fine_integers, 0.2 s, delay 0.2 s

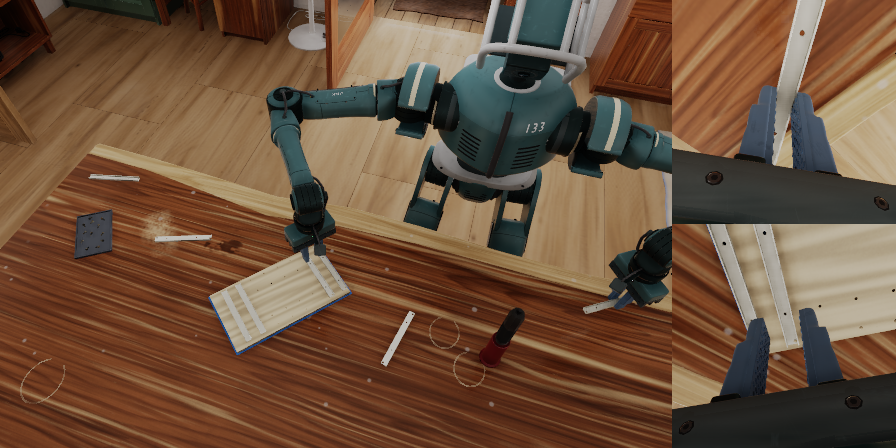R 420 -363 92, 0 0 -100, 76 -65 0, 24. L 321 345 92, 1 1 -100, -83 -56 -1, 13. Base. Camera 1021 -94 1072, -57 -20 -80, -32 95 -1
42033,-36348,9167,28560,13071,36,2426,32118,34491,9170,-27636,14728,-38,1330,0,0,0

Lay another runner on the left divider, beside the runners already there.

42018,-36347,9168,28561,13087,38,2426,32100,34501,9168,-27631,14735,-37,735,219,-2899,0
